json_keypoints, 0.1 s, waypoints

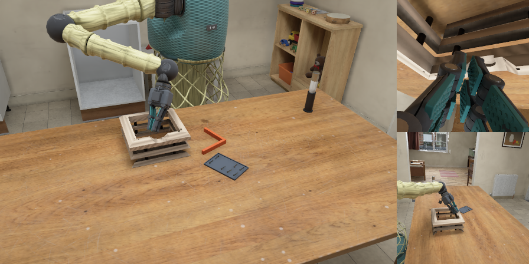R 656 -504 134, 43 -46 -77, 73 68 1, 6. Base. Camera 1705 -862 816, -74 39 -54, 46 89 1
{"arm": {"points": [603.7, -448.9, 226.9, 646.2, -513.2, 133.9, 665.3, -495.5, 134.1]}, "base": [0.0, 0.0, 0.000]}

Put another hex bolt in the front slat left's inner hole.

{"arm": {"points": [607.4, -452.7, 226.6, 652.0, -514.6, 133.4, 666.7, -501.0, 133.5]}, "base": [0.0, 0.0, -0.001]}
